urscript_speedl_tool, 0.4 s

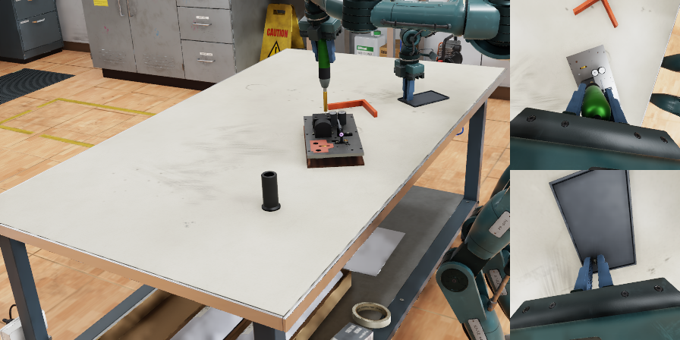R 476 760 2158, 0 100 0, 40 0 -92, 11. L 167 518 1852, 15 96 22, 84 0 -55, 34. Base. Camera 776, -3 42 91, 100 7 0

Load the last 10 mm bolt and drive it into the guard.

speedl(in_tool([-0.013, 0.000, -0.077, 0.00, 0.00, 0.00]), a=5) # right
rq_move(190) # right
speedl(in_tool([0.000, 0.000, 0.000, 0.00, 0.00, 0.00]), a=5) # left
rq_move(255) # left
set_base([0.000, 0.000, 0.000])
